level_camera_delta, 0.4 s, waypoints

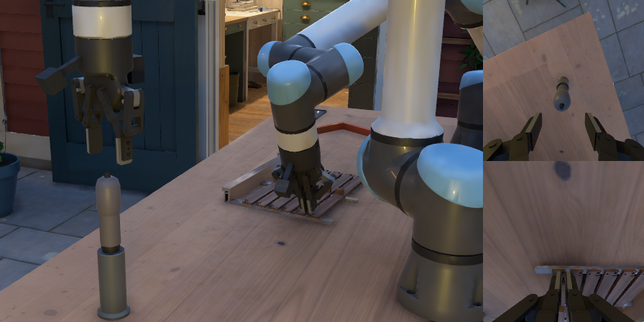R 136 467 1254, 19 92 33, -87 1 48, 5. L -180 257 903, 0 100 0, -71 0 70, 63. Camera 513, 0 29 96, 100 -1 0

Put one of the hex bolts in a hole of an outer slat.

R500505500500500500495 L500500500500501500500
